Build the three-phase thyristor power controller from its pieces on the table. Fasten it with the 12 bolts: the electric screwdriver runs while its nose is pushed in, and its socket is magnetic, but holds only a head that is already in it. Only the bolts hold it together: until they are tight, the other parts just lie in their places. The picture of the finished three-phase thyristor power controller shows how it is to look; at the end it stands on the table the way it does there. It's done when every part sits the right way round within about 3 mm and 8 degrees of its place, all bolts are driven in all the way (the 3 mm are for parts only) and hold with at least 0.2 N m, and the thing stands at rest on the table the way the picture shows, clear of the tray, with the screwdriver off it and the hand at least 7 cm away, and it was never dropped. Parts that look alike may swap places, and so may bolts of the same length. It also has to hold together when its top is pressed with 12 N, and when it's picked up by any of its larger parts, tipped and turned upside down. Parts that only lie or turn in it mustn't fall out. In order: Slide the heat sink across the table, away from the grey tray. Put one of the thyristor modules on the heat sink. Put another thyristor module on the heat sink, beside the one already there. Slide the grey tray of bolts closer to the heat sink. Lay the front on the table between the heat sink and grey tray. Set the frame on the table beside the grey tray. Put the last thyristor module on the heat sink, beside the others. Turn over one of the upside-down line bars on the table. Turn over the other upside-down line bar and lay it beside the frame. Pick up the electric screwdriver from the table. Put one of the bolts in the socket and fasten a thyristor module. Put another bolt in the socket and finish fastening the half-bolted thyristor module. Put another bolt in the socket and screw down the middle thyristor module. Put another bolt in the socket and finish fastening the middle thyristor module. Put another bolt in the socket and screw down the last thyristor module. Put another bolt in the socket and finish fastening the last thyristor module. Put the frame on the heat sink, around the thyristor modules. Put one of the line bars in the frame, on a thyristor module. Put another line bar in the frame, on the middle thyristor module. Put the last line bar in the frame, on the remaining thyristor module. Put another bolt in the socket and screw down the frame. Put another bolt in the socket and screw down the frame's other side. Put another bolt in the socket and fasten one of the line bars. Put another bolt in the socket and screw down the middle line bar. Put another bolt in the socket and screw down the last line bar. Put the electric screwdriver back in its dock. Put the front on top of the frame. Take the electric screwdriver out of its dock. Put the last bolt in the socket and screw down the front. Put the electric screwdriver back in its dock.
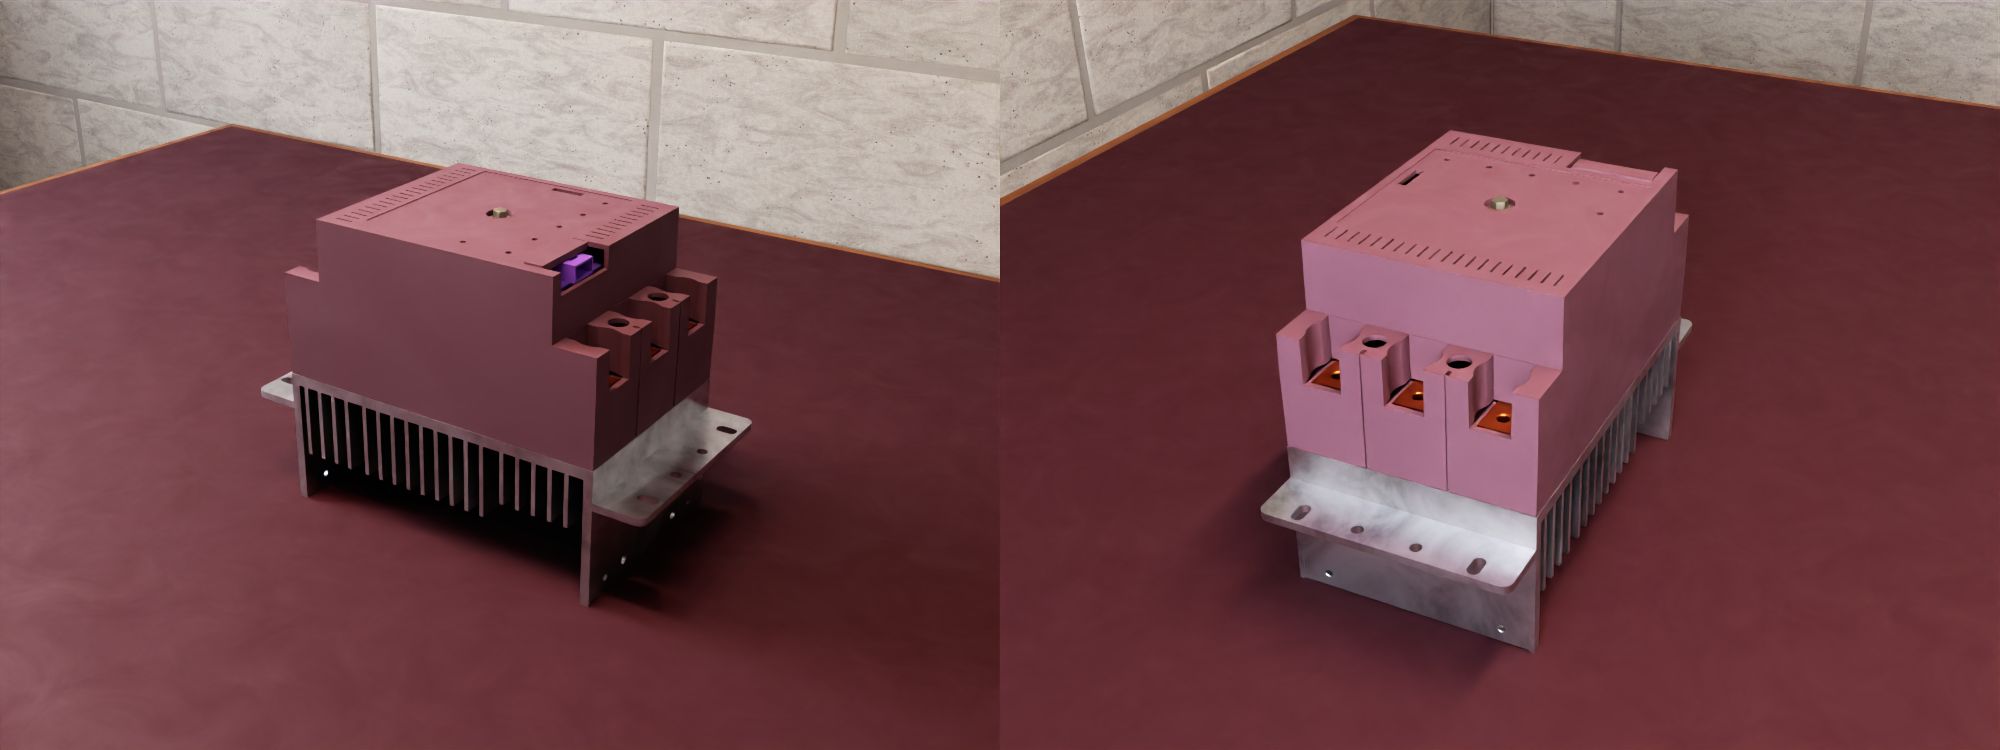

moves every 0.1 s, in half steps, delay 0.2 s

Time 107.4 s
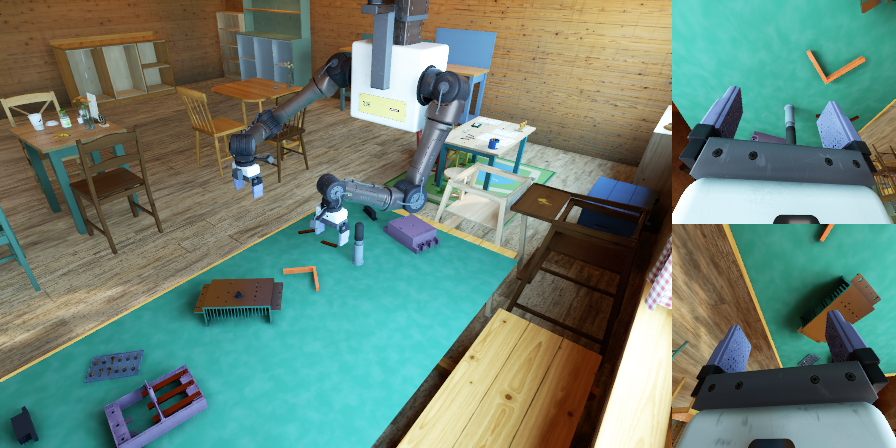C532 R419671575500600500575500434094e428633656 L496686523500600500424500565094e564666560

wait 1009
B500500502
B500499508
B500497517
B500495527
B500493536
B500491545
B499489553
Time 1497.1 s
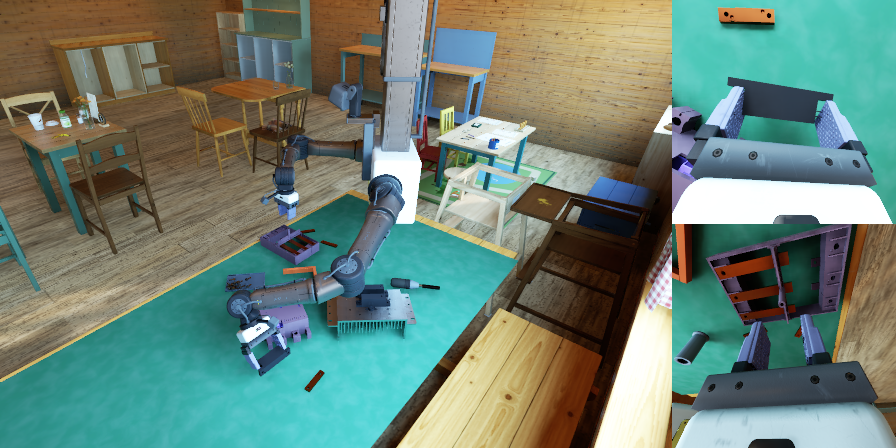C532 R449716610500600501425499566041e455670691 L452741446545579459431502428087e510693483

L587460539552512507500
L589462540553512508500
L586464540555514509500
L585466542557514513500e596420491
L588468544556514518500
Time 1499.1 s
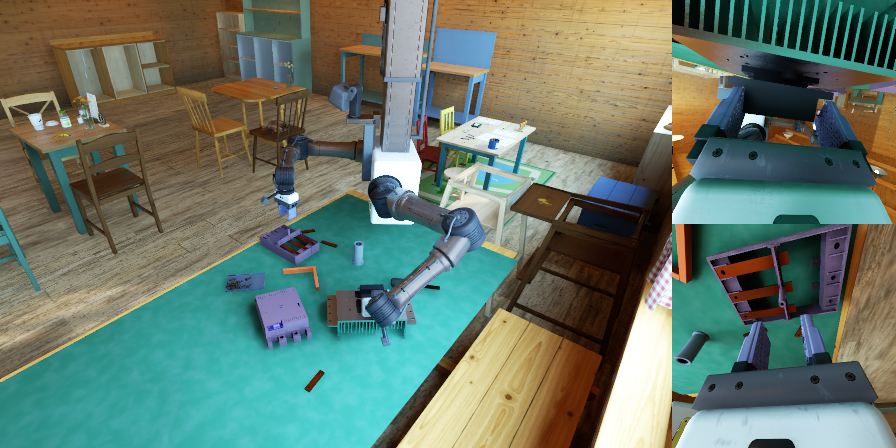C532 R449716610500600501425500566041e455671691 L530722483497561579400500496087e591654487

L500500500
hold
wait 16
L500502500
L500510500503500500500e500514497
L500520497506500502500
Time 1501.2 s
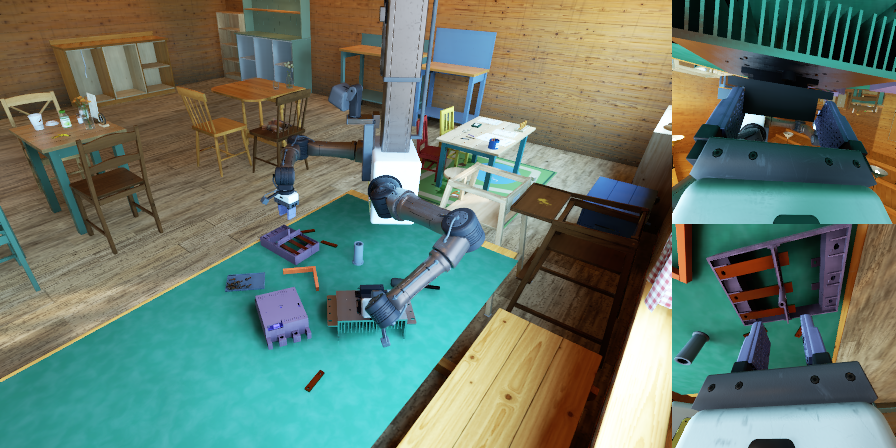C532 R449716610500600501425499566041e455671691 L530723483497561579400500497087e590654487

L500522497506500502500
L500518500504498501500
L500512500
L500510500
L501510498
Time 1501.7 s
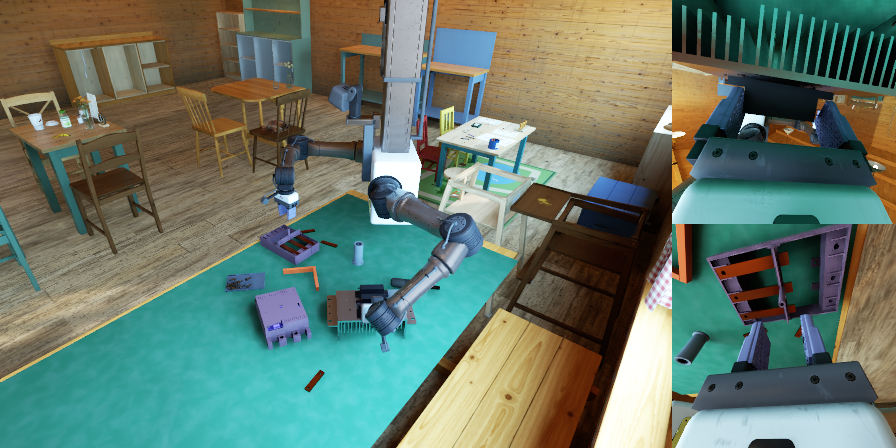C532 R449716610500600500425499566041e455671691 L530727483496558581400499496087e589658485

L500510500
L500510500499500502500
hold
hold
hold
hold
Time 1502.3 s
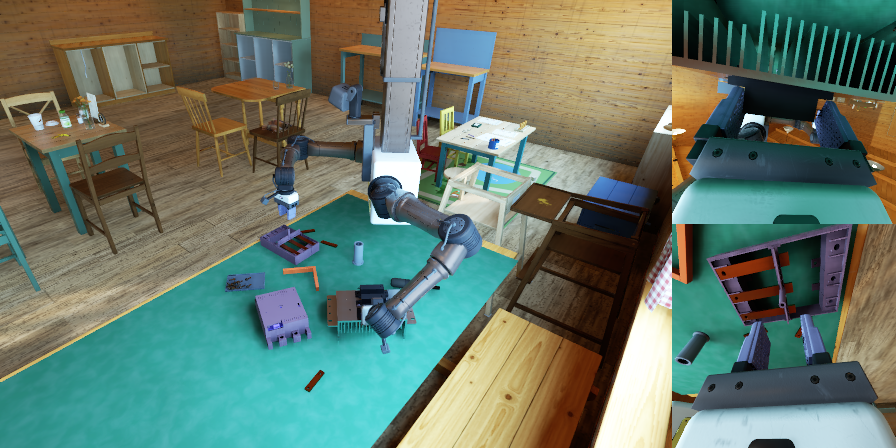C532 R449716610500600500425500566041e455671691 L530728482497557582400500496087e588658485

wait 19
L500508500
L500502500
L499496502
hold
hold
hold
hold
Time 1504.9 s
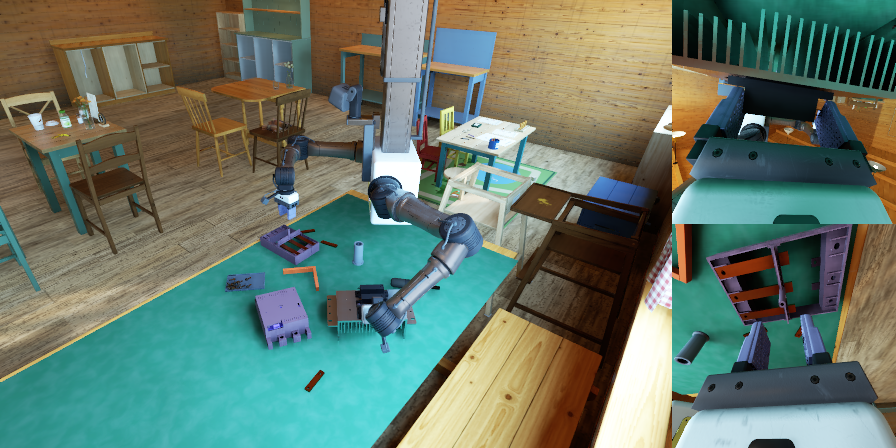C532 R449716610500600501425500566041e455671691 L530727482496558581400499496087e589658485

hold
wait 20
L500504500499500502500
L500506500
L500508500
L498508499
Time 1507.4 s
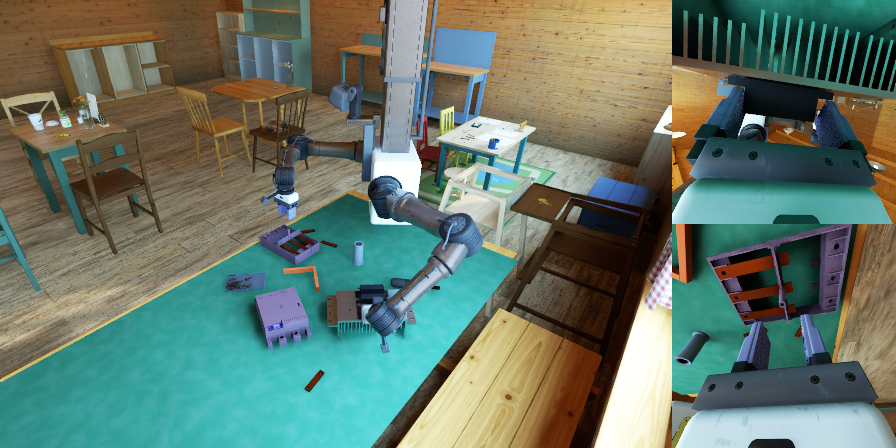C532 R449716610500600501425500566041e455671691 L530728482496558581400499496087e589658485

L500508500
hold
L499508502
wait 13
L499506502
L499500502
L499494502
L499494502499500504500
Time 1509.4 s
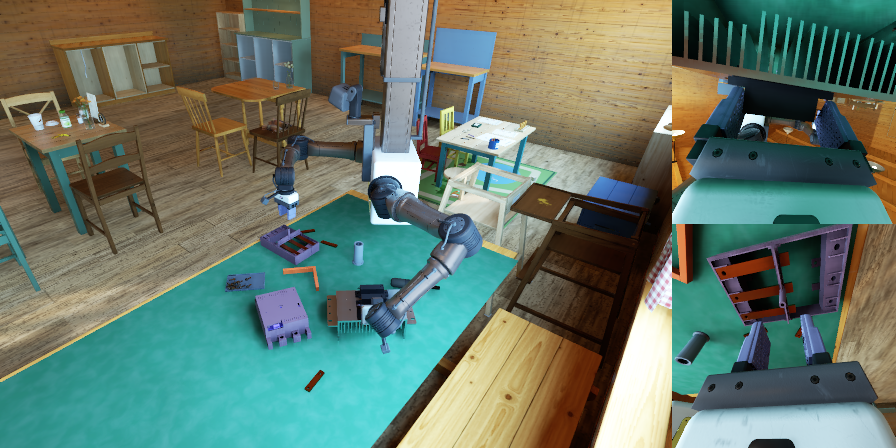C532 R449716610500600500425500566041e455671691 L530728482497558582400500496087e589658485

hold
hold
hold
hold
hold
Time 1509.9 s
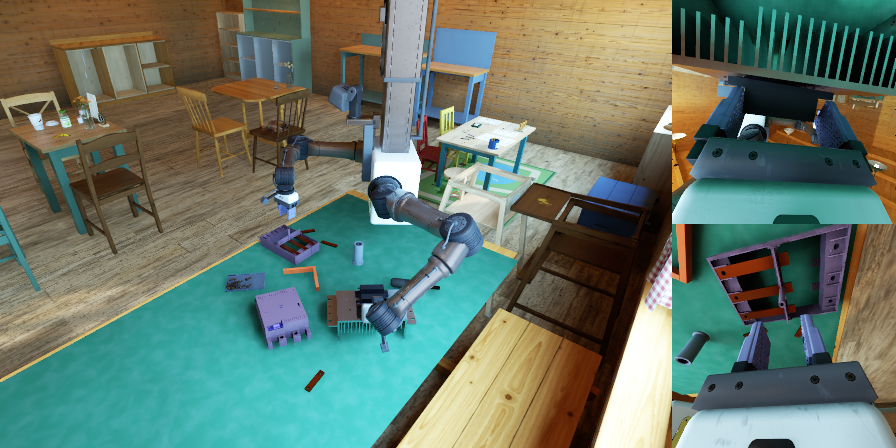C532 R449716610500600500425499566041e455671691 L530727483495559581400498496087e590658485

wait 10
L500502500
L500506500502500501500
L500508500
L499508502
L499508502
hold
hold
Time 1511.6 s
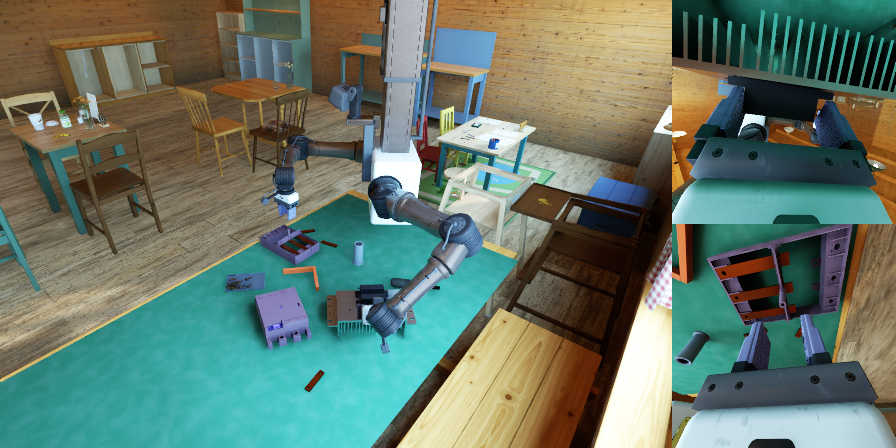C532 R449716610500600500425500566041e455671691 L530728482496558582400498496087e589658485

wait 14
L500500503
L499496504
hold
hold
hold
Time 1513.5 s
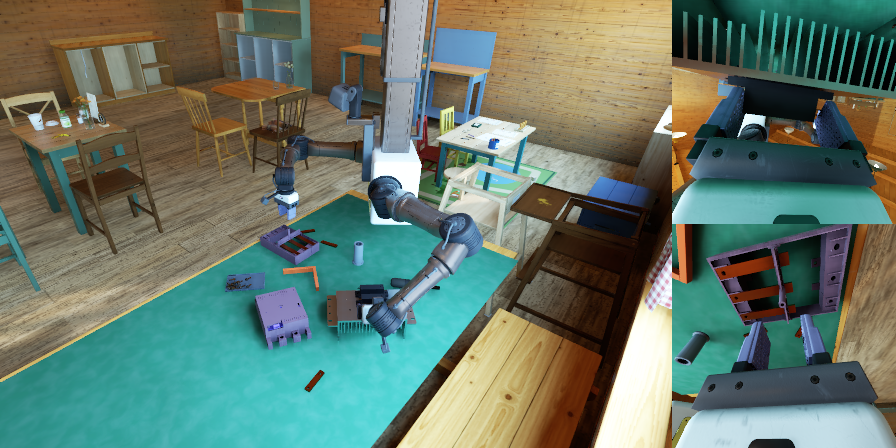C532 R449716610500600500425500566041e455671691 L531728483496558581400498496087e589658485

L499498502
hold
hold
hold
hold
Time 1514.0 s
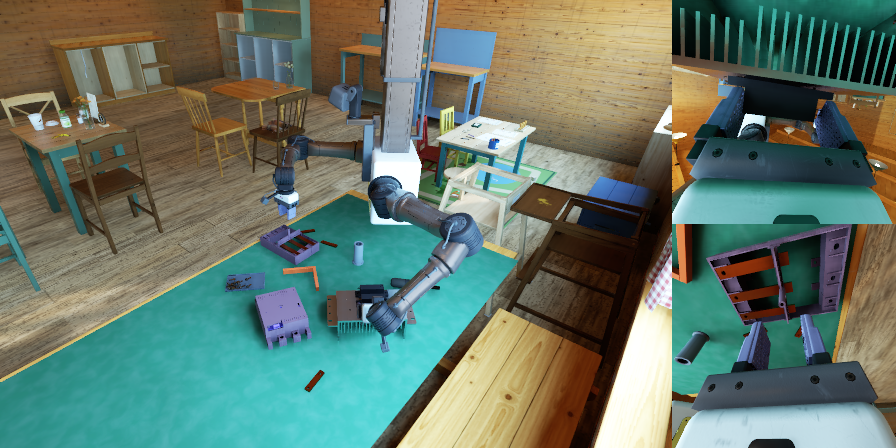C532 R449716610500600501425499566041e455671691 L530727483495558581400497496087e590658485

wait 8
L500502500499500502500
L500506497500500503500
L500510497499500504500
L500512497
L500514497
hold
hold
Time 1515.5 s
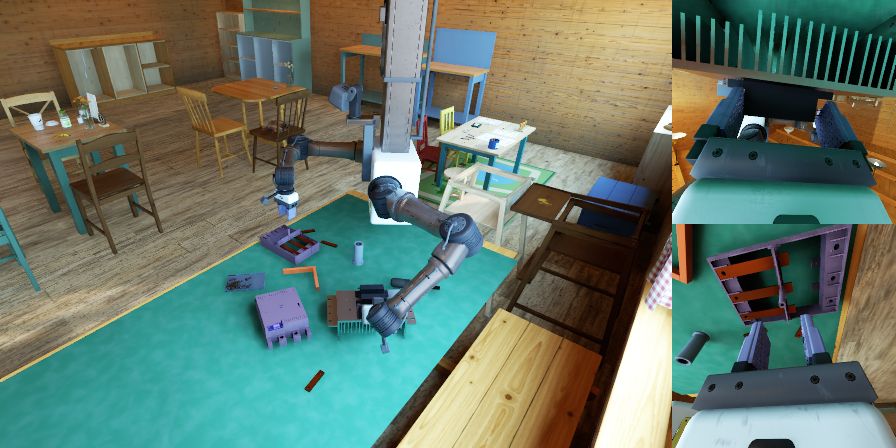C532 R449716610500600500425499566041e455671691 L530728482495558581400496496088e589658485

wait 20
L499500502
L499494502
L499490502
hold
hold
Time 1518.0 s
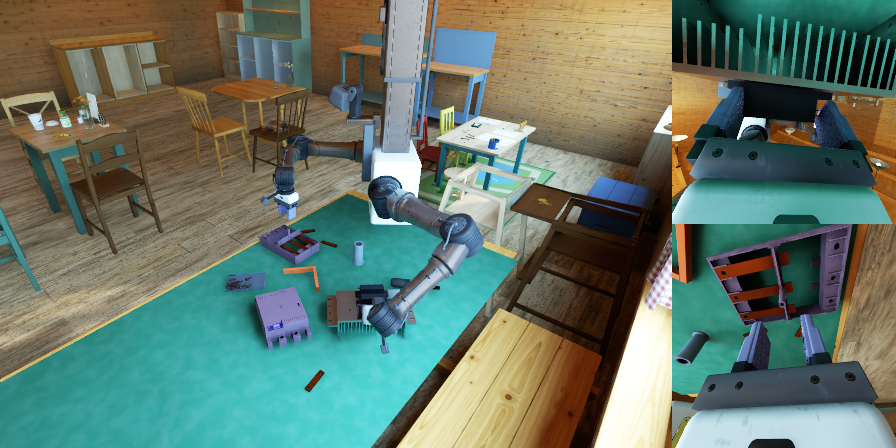C532 R449716610500600501425500566041e455671691 L530728482494558581400495496088e590658485

hold
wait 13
L500504500496500499500
L501508498491500498500
L501508498
L501506498
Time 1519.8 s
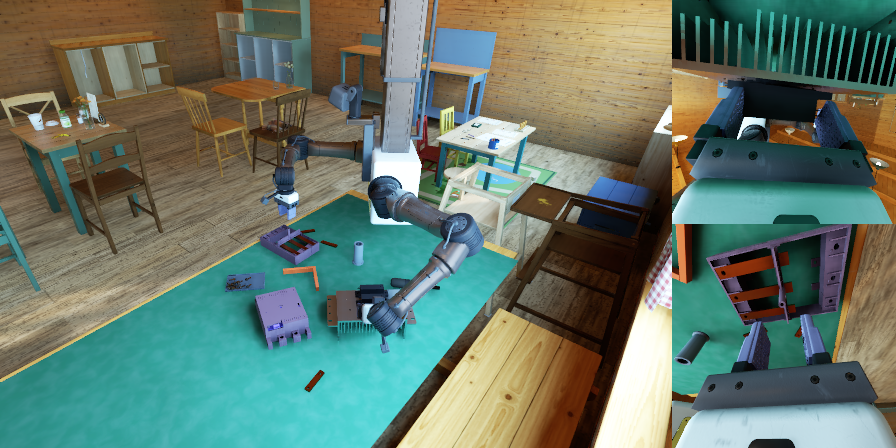C532 R449716610500600501425499566041e455671691 L530728482494559580400495496088e590658486

L501506498
hold
hold
hold
hold
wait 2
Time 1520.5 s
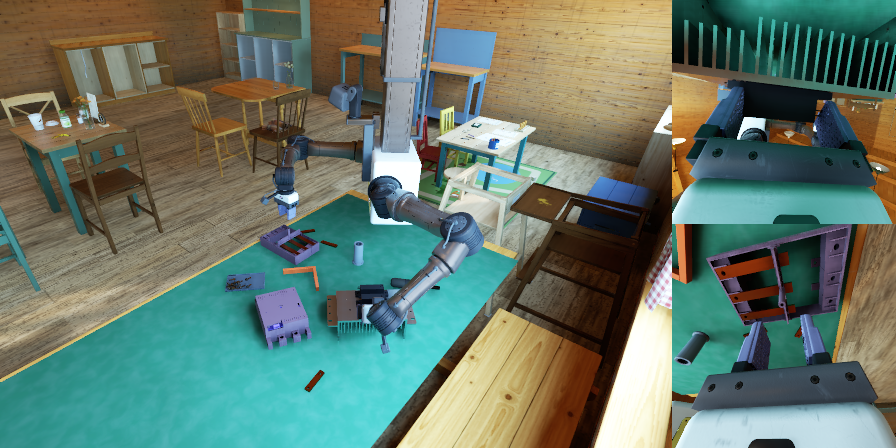C532 R449716610500600501425499566041e455671691 L530728482495561579400496496088e590657486

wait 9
L500504500
L500502500497500500514
hold
hold
hold
hold
hold
hold
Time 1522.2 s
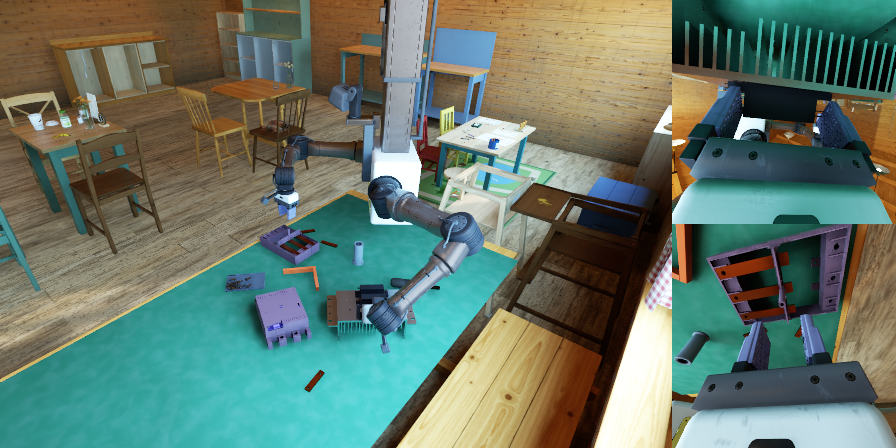C532 R449716610500600501425500566041e455671691 L530729482495562579400496496094e590657486

L501496498
L501490496
L502482491
L500476490
L500462487
L500442484
L500436487e512486510
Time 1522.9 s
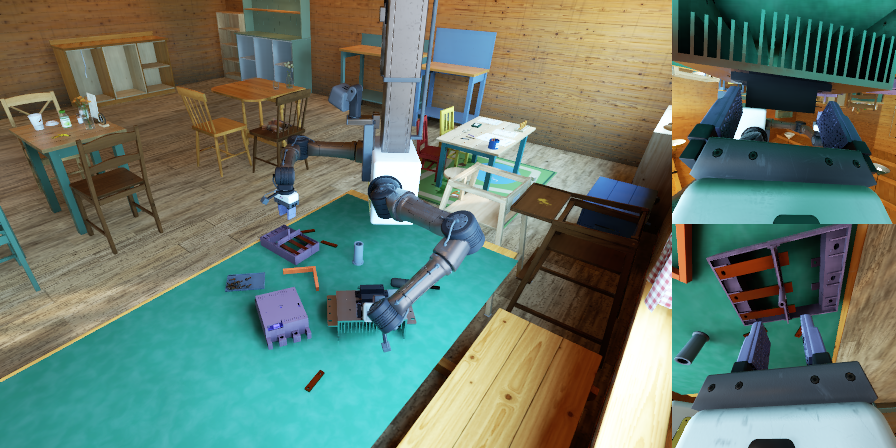C532 R449716610500600501425499566041e455671691 L531726481495562578400496496094e591656486

L499440492
L500460497
hold
hold
L500500500
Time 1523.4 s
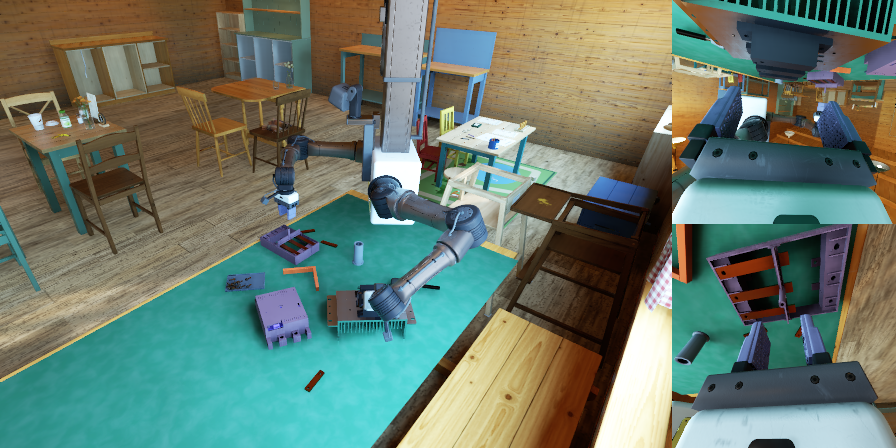C532 R449716610500600500425500566041e455671691 L531712478495562578400496496094e593652489

hold
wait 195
R500500500500500500490
R504510511500506500500
R507522526500514500500
R511538546500524500500
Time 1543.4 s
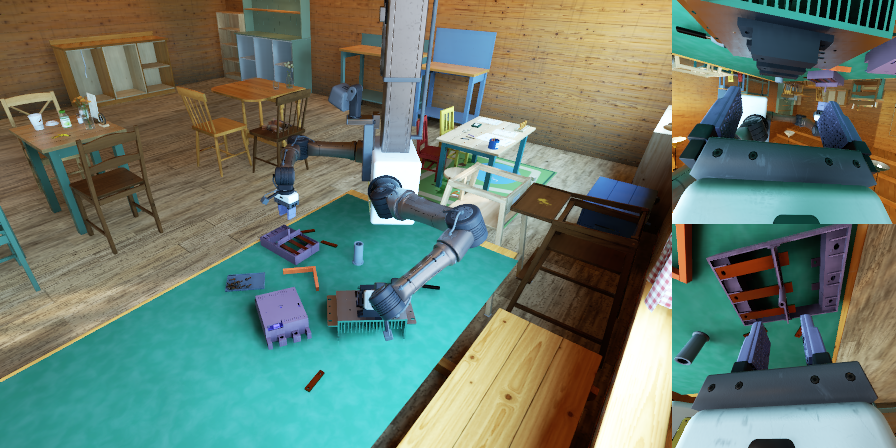C532 R449716610500600500425499567041e455671691 L531711478495562578400496496094e593652489

R514550558500530500500
R515558567501534498500
R516558568501536498500
R518556569500538500500
R519556568500536500500
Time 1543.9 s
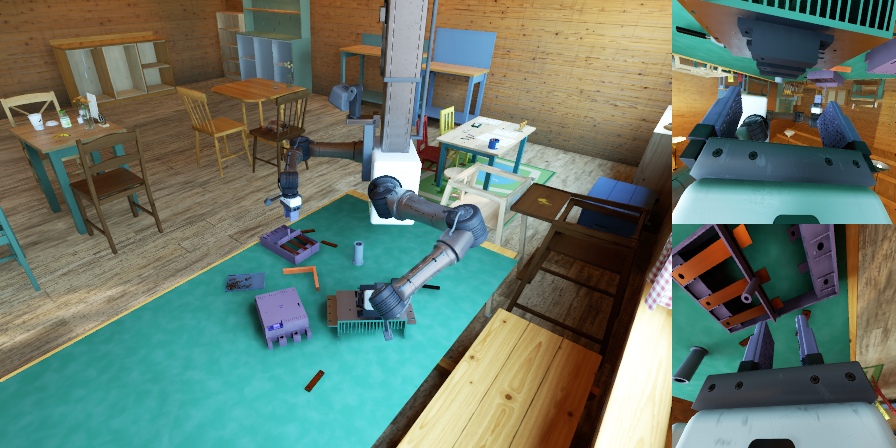C532 R452726622500600501441499581031e457677703 L531711478495562578400496496094e593652489

R517550561500532500500
R513540547500524500500e517516542
R507524526500516500500
R502510510
hold
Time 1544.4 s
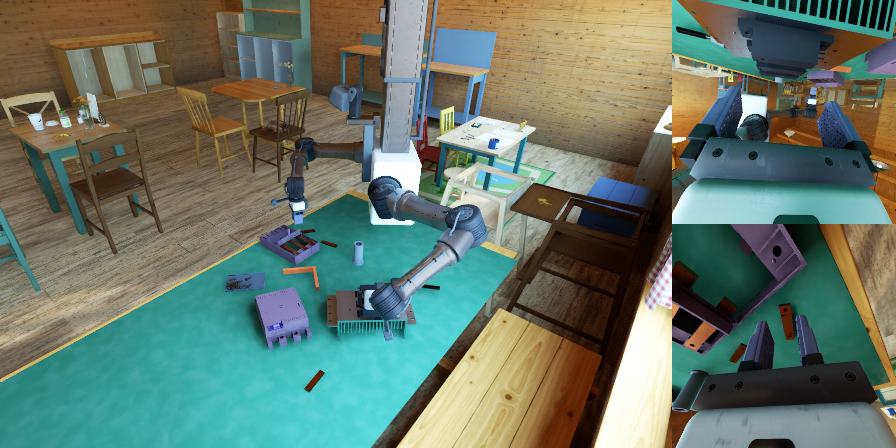C532 R456740638500600500468500595031e462684719 L531711478495562578400496496094e593653489

hold
hold
hold
hold
hold
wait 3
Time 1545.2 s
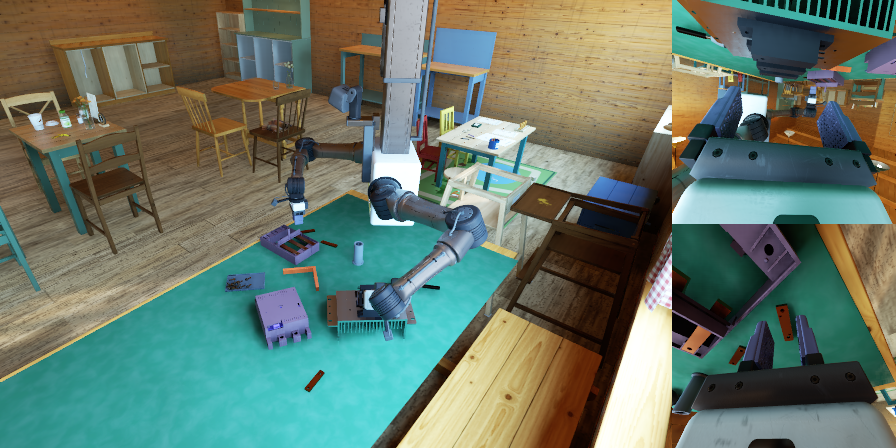C532 R456741639500600500471500596031e462685720 L531711478495562578400496496094e593653489

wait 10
R500502500
R498514499
R497530497
R498544496
R499550494
R499544494501500498500
R501534496
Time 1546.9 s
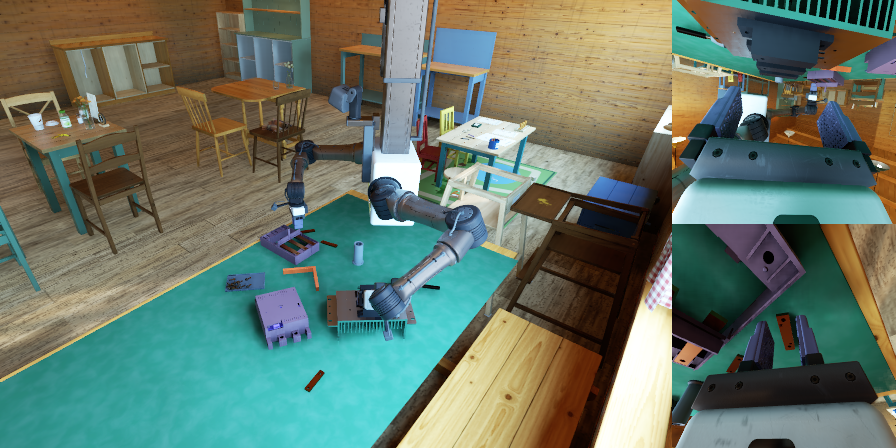C532 R456746639500600501471499596031e462688719 L531711478495562578400496496094e593653489

R500526497
R498520499
R498512499
hold
hold
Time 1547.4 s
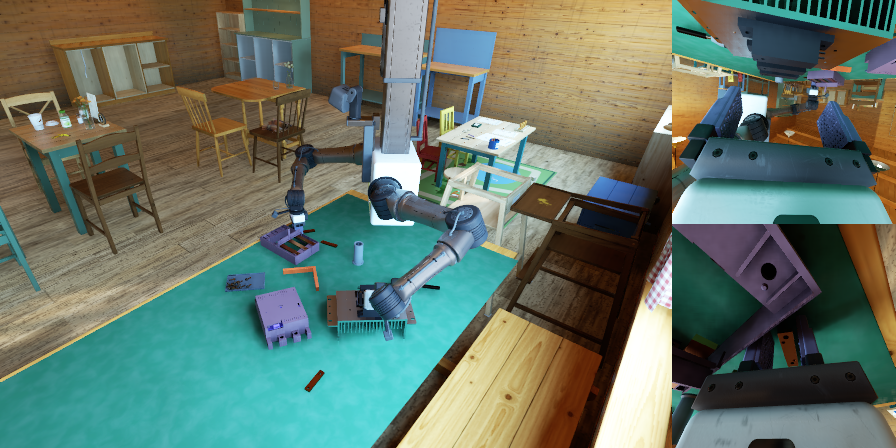C532 R456756638501600501471499596030e463693717 L531711478495562578400496496094e593653489

R500500500500500500470
hold
hold
hold
hold
hold
